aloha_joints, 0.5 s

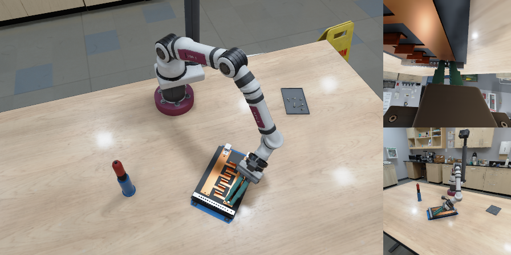R joints -29 64 80 -85 70 -64, 511 61 36, 40 -68 -62, 85 52 -3, 8. Camera 839 -153 972, -57 15 -81, 29 96 -2
[-0.498, 1.120, 1.390, -1.490, 1.219, -1.125, 0.10]

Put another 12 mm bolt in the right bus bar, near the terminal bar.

[-0.500, 1.118, 1.401, -1.493, 1.215, -1.114, 0.00]
